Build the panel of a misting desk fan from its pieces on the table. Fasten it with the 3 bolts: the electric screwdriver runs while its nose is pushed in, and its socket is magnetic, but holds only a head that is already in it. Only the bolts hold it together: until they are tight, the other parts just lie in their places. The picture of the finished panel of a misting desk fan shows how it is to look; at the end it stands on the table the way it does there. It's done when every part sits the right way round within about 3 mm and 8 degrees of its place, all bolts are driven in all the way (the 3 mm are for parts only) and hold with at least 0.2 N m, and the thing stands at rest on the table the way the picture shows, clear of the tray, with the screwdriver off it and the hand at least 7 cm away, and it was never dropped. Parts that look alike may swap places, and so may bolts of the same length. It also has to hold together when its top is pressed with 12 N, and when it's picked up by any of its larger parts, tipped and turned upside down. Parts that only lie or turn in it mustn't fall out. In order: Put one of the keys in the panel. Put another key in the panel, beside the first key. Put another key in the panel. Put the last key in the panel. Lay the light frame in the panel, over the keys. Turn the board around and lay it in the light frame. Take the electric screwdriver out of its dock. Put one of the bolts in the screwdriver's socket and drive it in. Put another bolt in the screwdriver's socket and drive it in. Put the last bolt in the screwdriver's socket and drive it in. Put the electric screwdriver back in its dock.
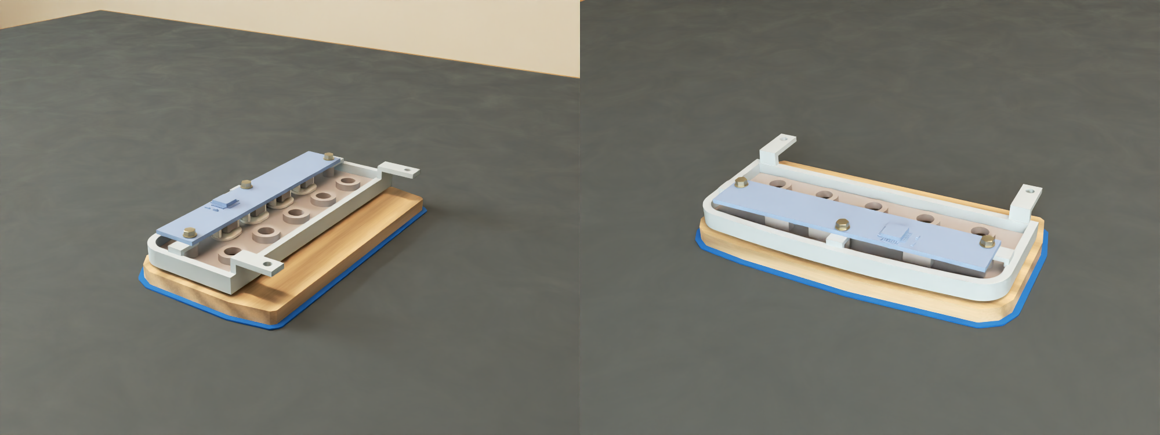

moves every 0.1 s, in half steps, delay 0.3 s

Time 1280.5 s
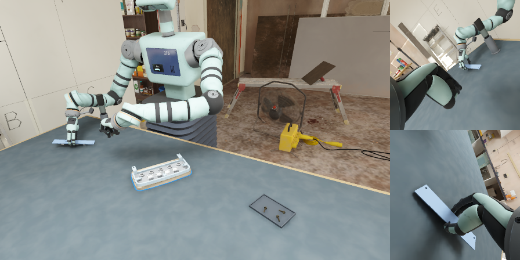C526 R349628498482598499516502401027t513519604i518559605m504559605e375605587 L410603457471592527587537468000t517463568i514460605m505463562e511572456

L574456446495494489500
Rm500498499 L576454448493496489500
L576454450493496489500
L578456450493494489500e540452500
L578454452493494489500
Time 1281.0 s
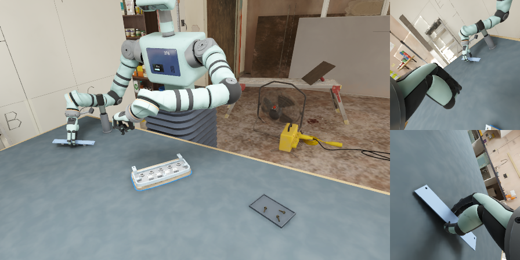C526 R349628498482598499516502401027t513519604i518559605m504559605e375605587 L431591441478595521592528471000t517463568i514460604m505463562e526561453

L579454456491496487500
L579454458489496487500
L575450458489494487500
L571446459489494487500
L568442463489494487500
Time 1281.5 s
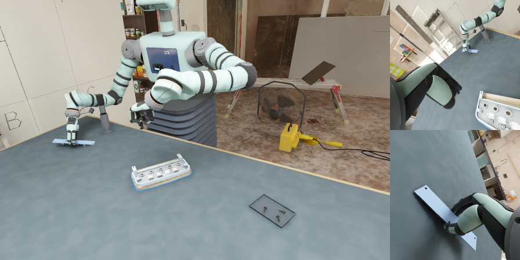C526 R349628498482598499516502401027t513519604i518559605m504559605e375604587 L453579427487598513595516474000t517463568i514460604m505463562e539548454

L560450470489494487500
L549466477491496489500
L532484487495498493500
L515498496
L506504499
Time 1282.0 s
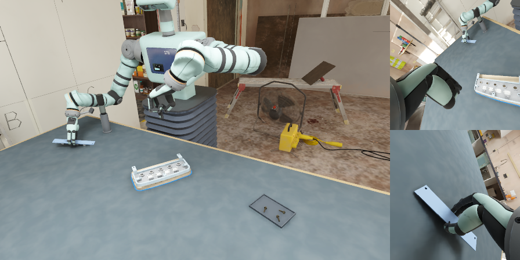C526 R349628498482598499516502401027t513519604i518559605m504559605e375604587 L472566416498600502598503479000t517463568i514460604m505463562e547536456

hold
hold
hold
hold
Rt499506499
hold
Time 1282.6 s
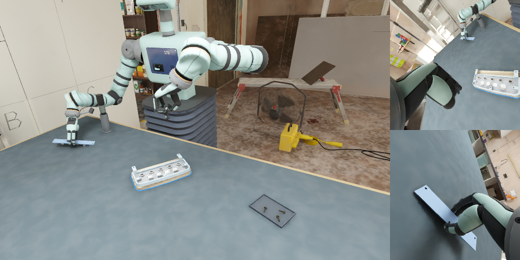C526 R349628498482598499516502401027t513519604i518559605m504559605e375604587 L475566414500600501598501480000t517463568i514460604m505463562e548535457

hold
R500492502t500506499i499497500
R500486502t501506499
R502472502
R502452500
R502430500
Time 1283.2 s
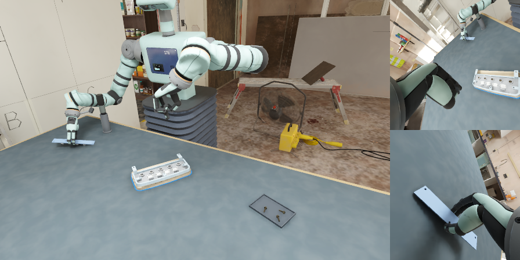C526 R349627498482598499516502401028t512519604i517559605m504559605e375604587 L475566414500600501598501480000t517463568i514460604m505463562e548535457

R502414502e466478478
R500402502
R500398502
R498396504e449450472
R498396504
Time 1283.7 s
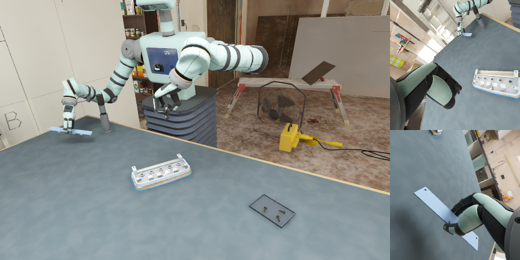C526 R349610498482598499516502401027t513519604i517559605m504559605e369601585 L475566414500600501598501480000t517463568i514460604m505463562e548535457

R498396504t500506499
R498396504e447430474
R500404502
R502418500
R502440500m500498500e478454483
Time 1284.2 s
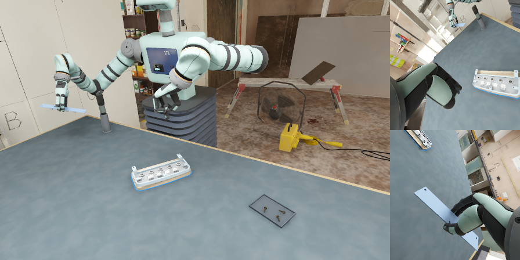C526 R349582499481598499516502401027t513519604i517559605m504559605e354586579 L475566414500600501598501480000t517463568i514460604m505463562e548535457

R500464502
R500482502
hold
hold
hold
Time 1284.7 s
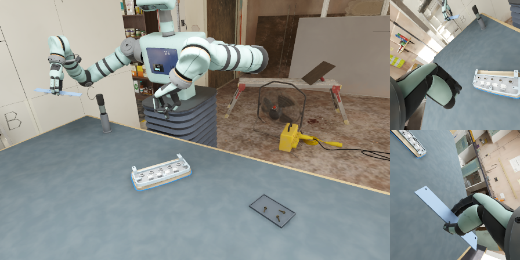C526 R349566498482598499516502401027t513519604i517559605m504559605e345572575 L475566414500600501598501480000t517463568i514460604m505463562e548535457

hold
hold
hold
B500505500
B500515500
Ri501497499 B500526500
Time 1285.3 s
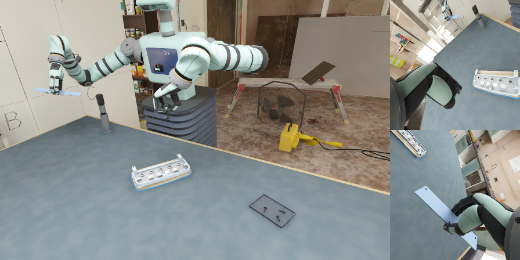C526 R349566498482598499516502401027t513519604i517559605m504559605e345571575 L475566414500600501598501480000t517463568i514460604m505463562e548535457

L513502495500500500500 B500537500
B500547500
B500554501
B500559501
L500496504 B500563500
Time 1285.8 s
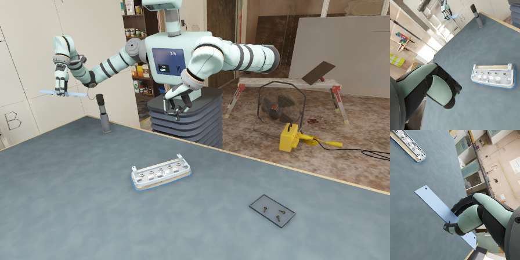C526 R359566491482598499516502401027t513519604i518559605m504559605e354571569 L486566407500600501598500480000t517463568i514460604m505463562e557535452

B500564500
B500563501
B500560501
B500555500
B500548500
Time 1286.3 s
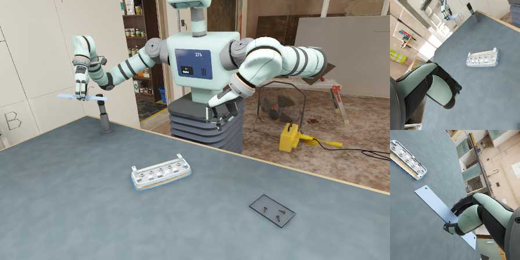C526 R389566473482598499517502401027t513519604i518559605m504559605e382571552 L515566389500600501598500480000t517463568i514460604m505463562e585535434

B500539500
B500529500
B500518500
hold
hold
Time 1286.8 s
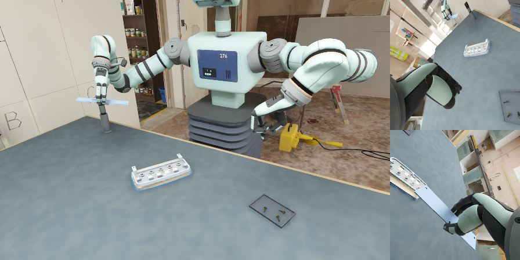C526 R412566459482598499517502401027t513519604i518559605m504559605e407571537 L539566375500600501598500480000t517463568i514460604m505463562e610535419

R495498506
hold
hold
hold
hold
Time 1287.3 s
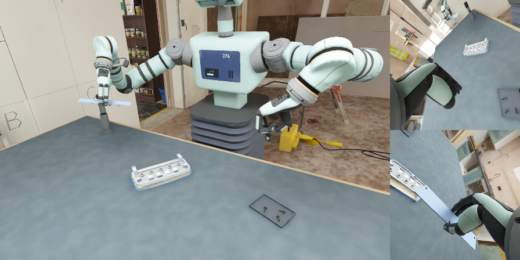C526 R413566458482598499517502401027t513519604i518559605m504559605e411571535 L540566374500600501598500480000t517463568i514460604m505463562e614535417

hold
hold
hold
hold
hold
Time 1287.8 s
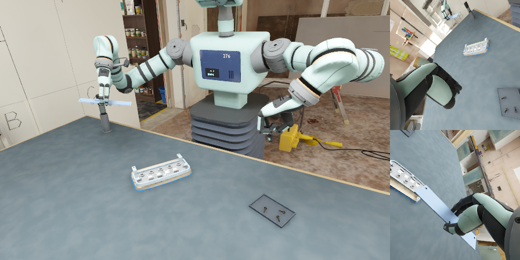C526 R414566457482598499517502401027t513519604i518559605m504559605e410571534 L541566374500600501598500480000t517463568i514460604m505463562e614535417

hold
Ri499497500
hold
hold
Ri500496499
hold
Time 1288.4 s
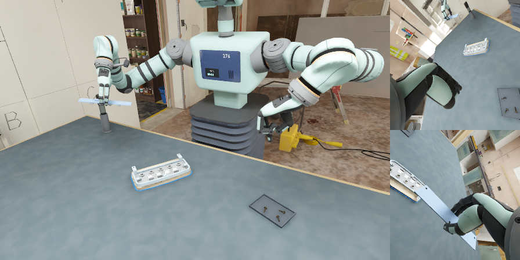C526 R414566457482598499517502401027t513519604i518559605m504559605e410571535 L541566374500600501598500480000t517463568i514460604m505463562e614535417

hold
hold
hold
hold
hold
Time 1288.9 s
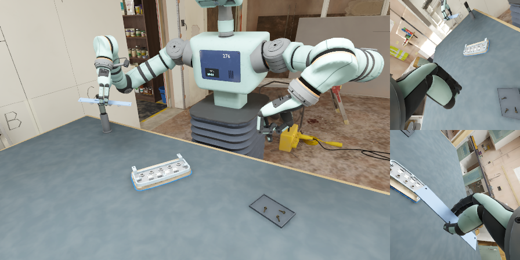C526 R414566457482598499517502401027t513519604i517559605m504559605e410571535 L541566374500600501598500480000t517463568i514460604m505463562e614535417

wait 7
R502500500502496500500t501506499
R506504499502492502500
R511508495504486504500
R513512493507478507500
R517516490509472509500t500506499
R519518488511468509500
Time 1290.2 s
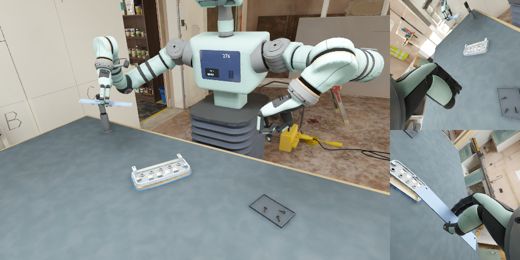C526 R415567457481598499521503402027t513519604i517559605m504559605e411571534 L541566374500600501598500480000t517463568i514460604m505463562e614535417

R519518488511466509500e511506471
R521518490509466509500
R521520488509468507500
R519520488509468507500
R519520490509466509500
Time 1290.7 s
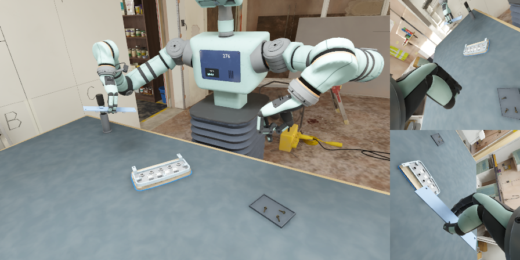C526 R420572453472596502547515413027t513519604i517559605m504559605e412572529 L541566374500600501598500480000t517463568i514460604m505463562e614535417

R519520490509466509500e515508473
R521520490507466507500
R521520490507466507500
R521520490507466507500
R519518492507466507500
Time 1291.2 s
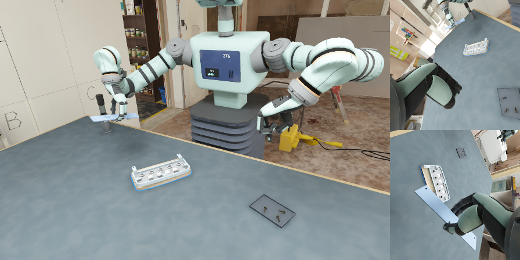C526 R425579450465593501571527434027t513519604i517559605m504559605e415573522 L541566374500600501598500480000t517463568i514460604m505463562e614535417

R519518492505466507500
R519518492505466507500e517510476
R519516494506466505500
R519516492506466505500
R519516492506464505500e506492483
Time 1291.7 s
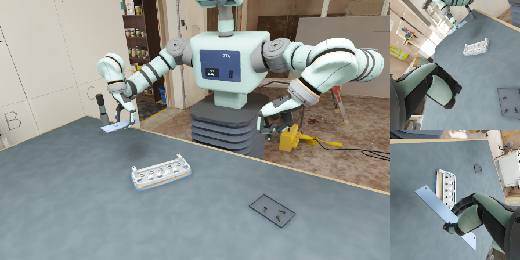C526 R430585446459591494586536463027t513519604i517559605m504559605e418574517 L541566374500600501598500480000t517463568i514460604m505463562e614535417

R521518492508464505500
R521518492506466505500
R521518492506466505500
R519518492506466505500e506492483
R519518492506464505500
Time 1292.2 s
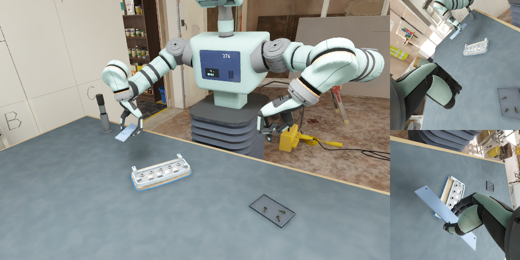C526 R436591443458590486591541496027t513519604i517559605m504559605e420574512 L541566374500600501598500480000t517463568i514460604m505463562e614535417

R517518494504464502500
R519516496504466502500e508492485
R519516496506466503500t499506499
R517518494506466503500e510492481
R519518494506464503500
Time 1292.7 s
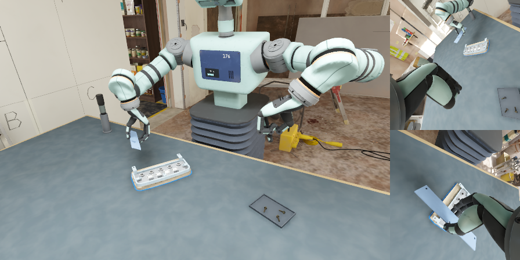C526 R441597441462589477585544529027t513519604i517559605m504559605e423573507 L541566374500600501598500480000t517463568i514460604m505463562e614535417

R519516494506464503500t500506499e512494479
R519516494506466501500t501506499
R519514494506466501500e510490479
R519514496506466501500
R517512496506464501500e514490479
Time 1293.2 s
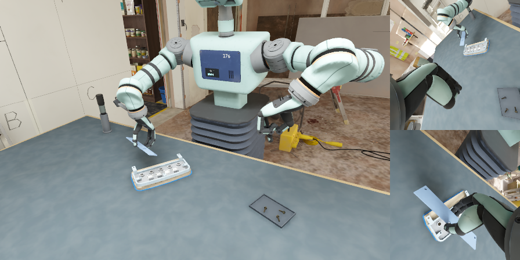C526 R446603438468590470569543558027t512519604i517559605m504559605e425571503 L541566374500600501598500480000t517463568i514460604m505463562e614535417

R517510496506464501500
R517510496506466501500e514488479
R517510496508466501500
R515508496508466501500e515486477
R515512496508466499500e515486477
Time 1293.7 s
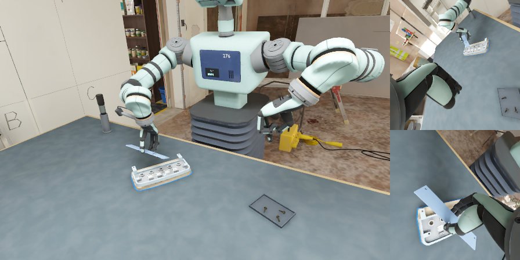C526 R452607436479592467544539581027t513519604i517559605m504559605e428568497 L541566374500600501598500480000t517463568i514460604m505463562e614535417

R517514496508464499500e519488478
R517516496508464499500
R515520496508466499500e528500479
R515522496508466501500e526496479
R515518496508466501500
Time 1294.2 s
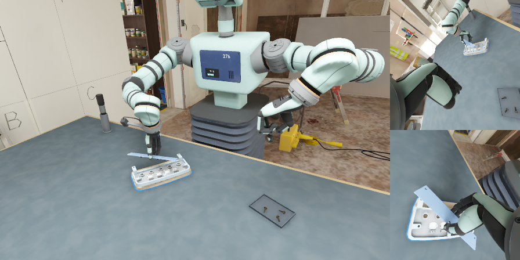C526 R456612434490595470514531594027t513519604i517559605m504559605e432564491 L541566374500600501598500480000t517463568i514460604m505463562e614535417

R513512495510466499500e527490477
R513508495510468499500t501506499
R515504494510468499500
R513502495510468499500e531488477
R510506497508472499500
